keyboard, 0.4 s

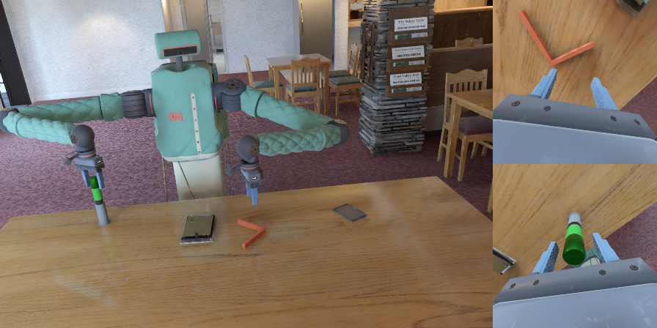R -667 647 1461, 0 100 0, -89 1 45, 66. L -33 705 1360, 0 100 0, -26 0 97, 66. Base. Camera 828, -3 38 92, 100 8 0

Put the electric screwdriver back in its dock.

R> r46
